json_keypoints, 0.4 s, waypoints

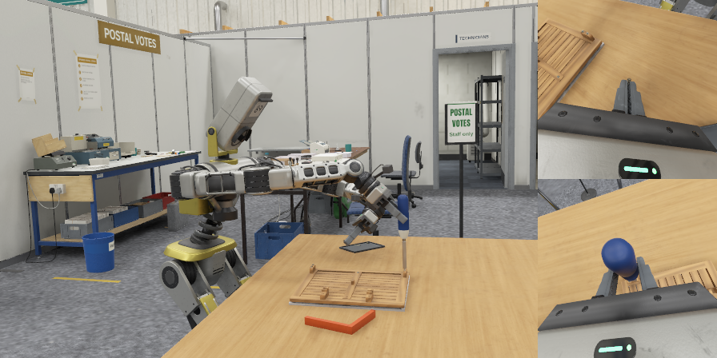R 710 14 201, 71 18 -68, 25 -97 0, 33. L 448 165 70, -37 -68 -64, -64 68 -36, 2. Base. Camera 1326 -1593 529, -56 82 -12, 83 56 -4
{"right": {"points": [624.7, -8.0, 282.9, 703.1, 39.7, 201.2, 716.5, -11.4, 201.3]}, "left": {"points": [492.5, 246.1, 146.6, 441.3, 172.2, 66.4, 455.6, 157.0, 74.5]}, "base": [0.0, 0.0, 0.000]}

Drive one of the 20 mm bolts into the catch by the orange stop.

{"right": {"points": [625.6, -7.8, 278.1, 704.4, 35.2, 195.6, 715.4, -6.9, 195.6]}, "left": {"points": [498.6, 228.6, 129.3, 450.0, 134.4, 71.8, 470.5, 122.4, 79.5]}, "base": [-0.1, 0.0, 0.000]}
